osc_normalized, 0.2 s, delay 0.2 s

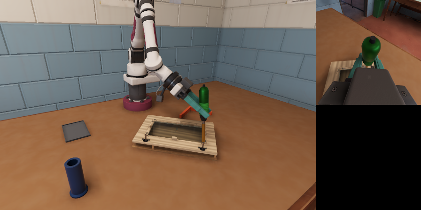R 500 27 164, 66 47 -59, 59 -81 2, 31. Camera 873 -397 426, -78 48 -40, 52 86 2

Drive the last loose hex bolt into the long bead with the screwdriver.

[0.002, 0.000, -0.009, 0.000, 0.000, 0.000, 1.00]
